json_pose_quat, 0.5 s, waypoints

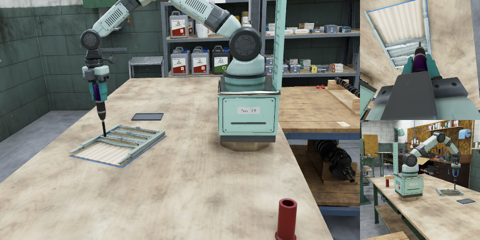R 566 22 957, -1 0 -100, 94 -35 -1, 34. Camera 81 1213 1284, 13 -93 -33, -99 -12 -5
{"arm": {"position": [0.566, 0.022, 0.957], "rotation": [0.002, -0.820, -0.572, 0.002], "gripper": 0.034}}

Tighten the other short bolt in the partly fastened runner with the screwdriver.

{"arm": {"position": [0.566, 0.022, 0.952], "rotation": [0.001, -0.821, -0.572, 0.001], "gripper": 0.000}}
